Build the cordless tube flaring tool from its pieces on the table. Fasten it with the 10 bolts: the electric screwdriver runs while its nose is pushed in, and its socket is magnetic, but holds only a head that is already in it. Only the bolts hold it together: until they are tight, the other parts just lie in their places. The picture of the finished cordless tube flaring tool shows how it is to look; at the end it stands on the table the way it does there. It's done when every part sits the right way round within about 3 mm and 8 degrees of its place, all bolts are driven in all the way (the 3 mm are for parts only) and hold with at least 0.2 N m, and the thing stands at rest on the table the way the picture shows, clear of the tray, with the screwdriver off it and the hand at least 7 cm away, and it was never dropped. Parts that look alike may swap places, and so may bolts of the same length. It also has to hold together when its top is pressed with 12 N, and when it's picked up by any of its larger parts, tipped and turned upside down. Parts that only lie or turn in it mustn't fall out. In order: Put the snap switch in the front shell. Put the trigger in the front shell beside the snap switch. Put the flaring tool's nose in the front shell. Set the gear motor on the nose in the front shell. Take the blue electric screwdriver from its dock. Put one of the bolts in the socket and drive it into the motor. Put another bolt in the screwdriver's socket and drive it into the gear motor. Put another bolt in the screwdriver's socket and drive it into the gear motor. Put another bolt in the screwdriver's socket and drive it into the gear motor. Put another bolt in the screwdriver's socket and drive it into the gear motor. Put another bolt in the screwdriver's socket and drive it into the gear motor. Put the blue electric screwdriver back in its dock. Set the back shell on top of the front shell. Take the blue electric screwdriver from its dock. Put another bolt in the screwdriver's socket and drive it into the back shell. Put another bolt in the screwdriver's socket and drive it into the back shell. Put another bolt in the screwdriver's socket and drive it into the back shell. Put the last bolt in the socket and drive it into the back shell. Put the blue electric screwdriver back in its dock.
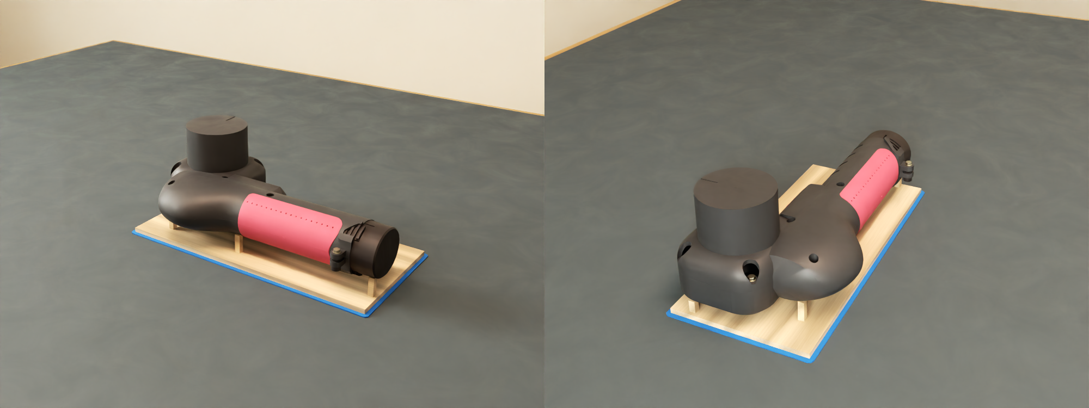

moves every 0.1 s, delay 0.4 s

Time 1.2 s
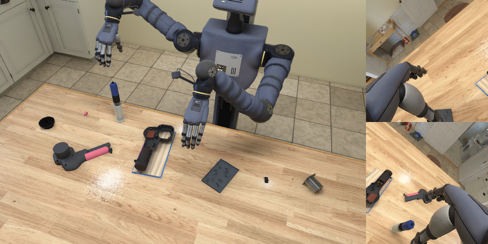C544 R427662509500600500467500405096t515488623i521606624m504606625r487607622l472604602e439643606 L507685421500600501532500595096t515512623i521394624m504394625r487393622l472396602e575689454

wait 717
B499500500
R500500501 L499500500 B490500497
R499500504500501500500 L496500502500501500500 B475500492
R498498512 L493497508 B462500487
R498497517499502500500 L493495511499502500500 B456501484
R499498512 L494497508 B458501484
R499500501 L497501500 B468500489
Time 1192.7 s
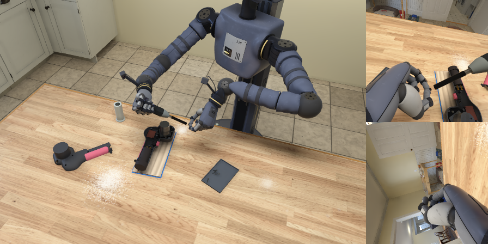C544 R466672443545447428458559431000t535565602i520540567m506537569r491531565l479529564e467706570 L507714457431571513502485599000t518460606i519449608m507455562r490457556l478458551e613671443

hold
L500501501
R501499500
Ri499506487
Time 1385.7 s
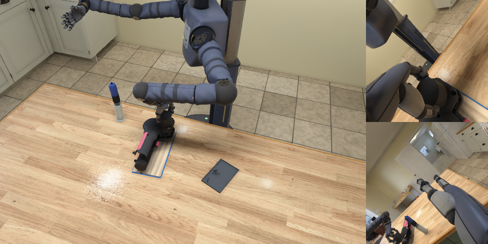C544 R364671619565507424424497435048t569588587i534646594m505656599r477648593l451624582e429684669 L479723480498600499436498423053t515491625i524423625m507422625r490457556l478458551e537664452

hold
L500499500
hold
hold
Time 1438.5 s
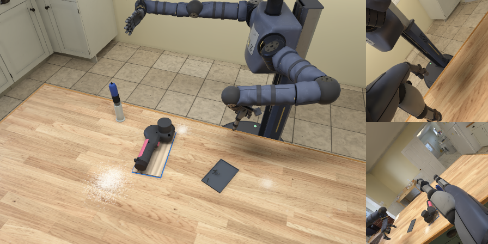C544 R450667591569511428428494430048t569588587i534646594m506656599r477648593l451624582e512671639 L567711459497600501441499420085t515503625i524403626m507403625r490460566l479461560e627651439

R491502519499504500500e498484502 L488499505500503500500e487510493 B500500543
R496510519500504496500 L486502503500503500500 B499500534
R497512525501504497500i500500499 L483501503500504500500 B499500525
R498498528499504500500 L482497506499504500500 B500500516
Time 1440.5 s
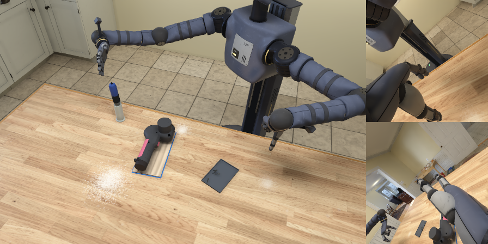C544 R428671523589507455455497411048t569588587i534646593m505656599r477648593l451624582e468684593 L587711439497600500472499404085t515503625i524403626m507403625r490460566l479461560e653662436

R499500503 L498500501500501500500
R499501502 L498500500
R501500499 L500500499500499500500
R501499499 L501500500500499500500
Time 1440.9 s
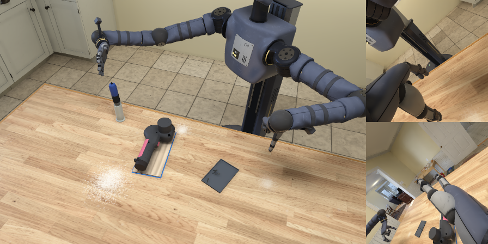C544 R428671522589507455455497411048t569588587i534646593m505656599r477648593l451624582e468685593 L587711438497600500473499404085t515503625i524403626m507403625r490460566l479461560e653662436

hold
hold
hold
hold
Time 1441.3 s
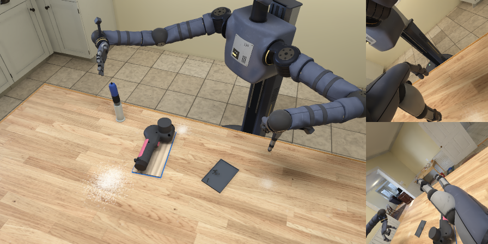C544 R428671522589507455455498411048t569588587i534646593m505656599r477648593l451624582e468685593 L587711438497600500473500404085t515503625i524403626m507403625r490460566l479461560e653663436

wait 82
R500500500
R498505498500502500500
R495511496500503499500
R491519493500506499500
R488526489500508499500
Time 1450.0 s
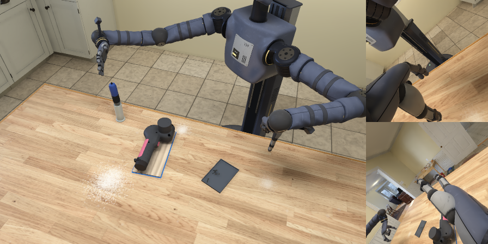C544 R428671522589507455455498411048t569588587i534646593m505656599r477648593l451624582e468685593 L587711438497600501473500404085t515503625i524403626m507403625r490460566l479461560e653662436

R485534488499510498500
R483538488499512497500
R483538488500512497500
R484534486500512498500
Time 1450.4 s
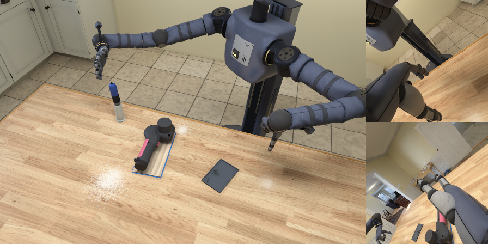C544 R425677519586506449449498414048t569588587i534646593m505656599r477648593l451624582e469687592 L587711438497600501473500404085t515503625i524403626m507403625r490460566l479461560e653662436

R487529487500510499500
R490525490500508499500
R492518493500506499500
R494512495500504499500
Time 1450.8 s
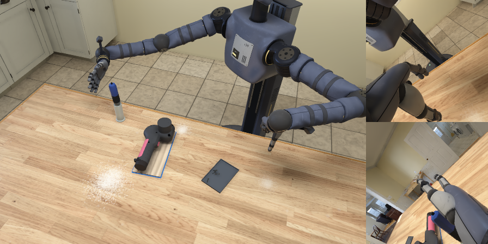C544 R417693513576502435435500424048t569588587i534646593m505656599r477648593l451624582e471692589 L587711438497600500473500404085t515503625i524403626m507403625r490460566l479461560e653662436

R497505498
hold
hold
hold
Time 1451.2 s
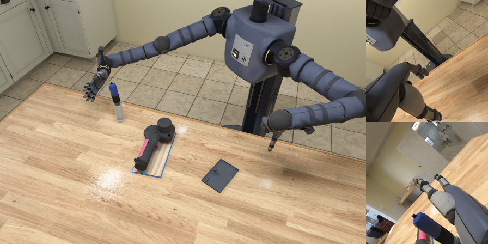C544 R413703509569501427427501431048t569588587i534646593m505656599r477648593l451624582e472692584 L587711438497600501473500404085t515503625i524403626m507403625r490460566l479461560e653662436

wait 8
R500500500
hold
hold
hold
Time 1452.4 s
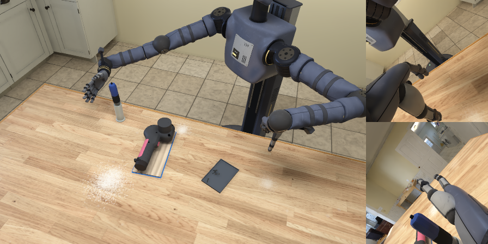C544 R412704509568501427427501432048t569588587i534646593m505656599r477648593l451624582e471690582 L587711438497600501473500404085t515503625i524403626m507403625r490460566l479461560e653662436

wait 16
R501500499
R505501498
R512501497
R517500495
R519499494
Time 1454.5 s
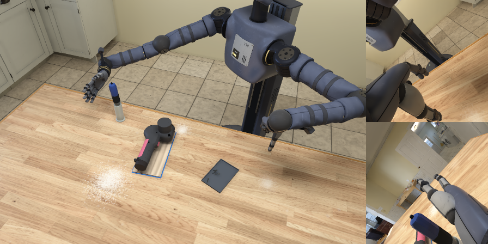C544 R412704509568501427427501432048t569588587i534646593m505656599r477648593l451624582e471690582 L587711438497600501473500404085t515503625i524403626m507403625r490460566l479461560e653662436

R519500493e509521516
R518501494
R519501495
R518501496
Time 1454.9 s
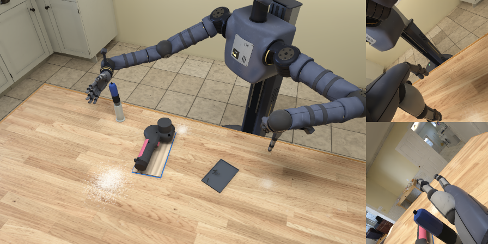C544 R418704507568501427427501432048t569588587i534646593m505656599r477648593l451624582e476705590 L587711438497600501473500404085t515503625i524403626m507403625r490460566l479461560e653662436

R514500496
R509499496
hold
hold
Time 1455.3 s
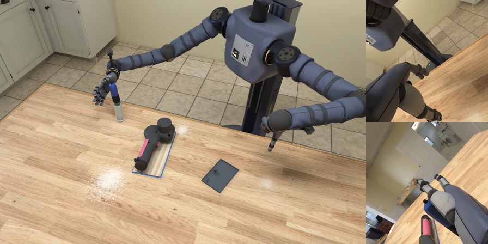C544 R425704504568501427427501432048t569588587i534646593m505656599r477648593l451624582e479710595 L587711438497600501473500404085t515503625i524403626m507403625r490460566l479461560e653662436

Rt499501499
hold
Rt500499500
Rt501499500i500500501
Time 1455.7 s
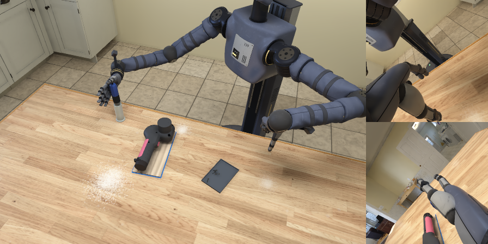C544 R430704503568501427427501432048t569588587i534646593m505656599r477648593l451624582e481713597 L587711438497600501473500404085t515503625i524403626m507403625r490460566l479461560e653662436

Rt501500500i498493508m500500499
R500500500t499503498i494472519m500483514r502491509l501498503
Rt497505496i491453516m499454520r506468520l506485513
Rt497505495i491448505m499441513r508446516l512465516
Rt497504496i495465496m500452498r507445503l515453507
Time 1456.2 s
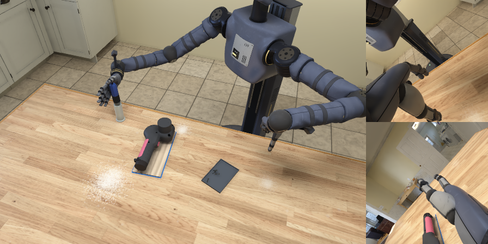C544 R429704503568501427427501432048t568588586i534646593m505656599r477648593l451624582e481713597 L587711438497600501473500404085t515503625i524403626m507403625r490460566l479461560e653662436

Rt497503498i498483496m500474494r504464493l511463496
Rt497503498i499494497r502484494l505480493
Rt498503498i500496498m500494497r501494497
Rt498502499l500497499
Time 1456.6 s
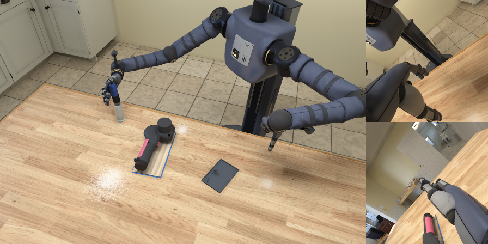C544 R430704503568501427427501432000t567592583i525600611m505612620r482616613l457607596e481713597 L587711438497600501473500404085t515503625i524403626m507403625r490460566l479461560e653662436

Rt499502499i500496498m500495497r500496498l501497498
R500500499t500500501i499487492m500485492r501486492l502489493
R500500498m500486492
R500501498t500499500i499488492m500487491r501487491l501490493
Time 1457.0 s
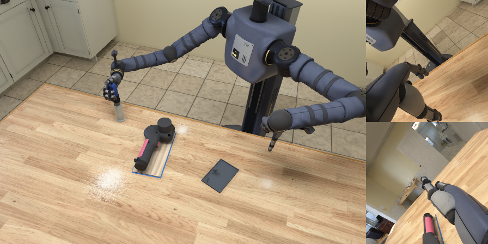C544 R430704503568501427427501432000t564596580i523581606m505585612r487579606l468570592e481713597 L587711438497600501473500404085t515503625i524403626m507403625r490460566l479461560e653662436

R499501498i500490491m500489490r500490490l499503502
R498501499i500491491m500490490r500491490
R498501499i500492490m500491489r500492489
R499500498i500494490m500493489r500494489
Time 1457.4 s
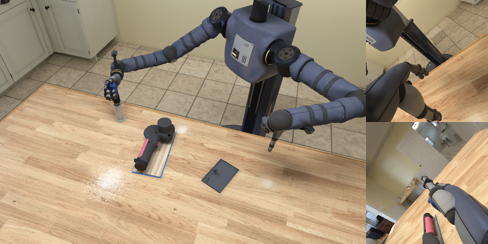C544 R430704502568501427427501432000t565596580i522569598m505571604r488566598l470560586e481713596 L587711438497600501473500404085t515503625i524403626m507403625r490460566l479461560e653662436

R500499497i500500501m500494489r500500501
R500500498m500493488
R499500499i500500499m500497495r500500499l500497498
R499500498i500499499m500500499r500499499
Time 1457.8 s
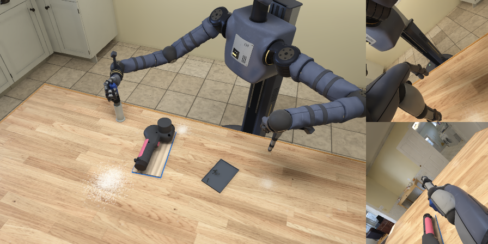C544 R429705501568501427427501432000t564595579i522558587m505559591r488555586l469564588e481713595 L587711438497600500473500404085t515503625i524403626m507403625r490460566l479461560e653662436

R499500498i500499498m500499499r500499498
Ri500499498m500499498r500499498l501497498
Ri500498497r500498497l501497498
Ri500498497m500499497l501497498
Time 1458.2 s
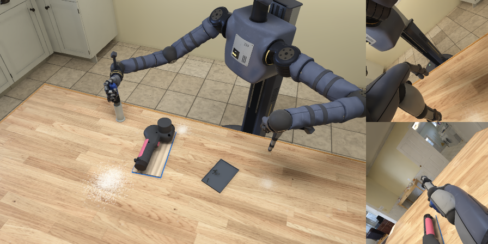C544 R429704500568500427427501432000t566595579i522558588m505553583r488555587l469563588e481713595 L587711438497600501473500404085t515503625i524403626m507403625r490460566l479461560e653662436

Ri500498497r500498497l500497498
Rm500499497l500498498
hold
Ri500498497m500499497r500499498l500499499
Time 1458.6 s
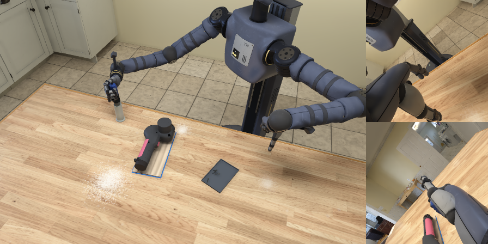C544 R429704500568501426426501432000t566595579i522556584m505553584r488553583l470558585e481713595 L587711438497600500473500404085t515503625i524403626m507403625r490460566l479461560e653662436

Rl500499499
Rm500499497r500499498
Rl500499499
R499499499m500499497r500499498
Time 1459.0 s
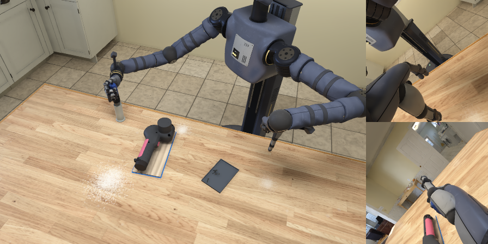C544 R429704500568500426426501432000t566595579i522555583m505552583r488552582l470556583e481713594 L587711438497600500473500404085t515503625i524403626m507403625r490460566l479461560e653662436

R500497498l500499499
R500494498m500499497
R500492497m500499497r500499498
R500491497i500499497l500499499
Rm500499497r500499498
Rr500499498
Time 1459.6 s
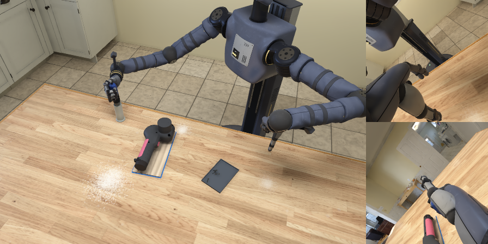C544 R429704500567500426426501433000t566595579i522554583m505552582r488551582l470555582e481713594 L587711438497600500473500404085t515503625i524403626m507403625r490460566l479461560e653662436

Ri500499497m500499497l500499499
R501499500501500501500r500499498
R501499500
Ri500499497m500499497
